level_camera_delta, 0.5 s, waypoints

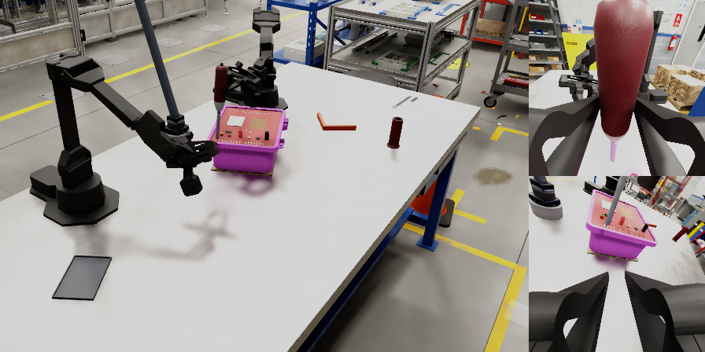R -142 696 1250, 38 51 77, 90 -39 -18, 18. L -113 560 1403, -68 21 -70, -72 -1 69, 34. Camera 852, 2 52 86, 100 -3 0

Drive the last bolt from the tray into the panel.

R469486464444450477499 L470514537508506492490
